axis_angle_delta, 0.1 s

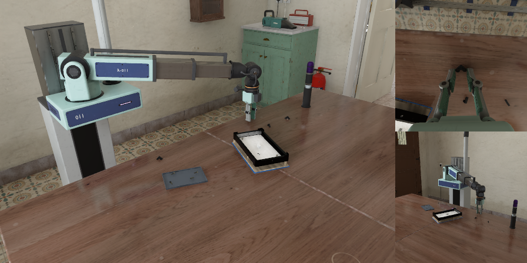R 424 641 24, 0 0 -100, -9 100 0, 25. Base. Camera 1393 -404 658, -72 53 -44, 62 79 -5

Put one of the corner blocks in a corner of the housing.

position: 1.5 -1.2 2.9; rotation: 0.00 0.00 -1.00 6.5; gripper: 0.0
base: 0.0 0.0 0.0
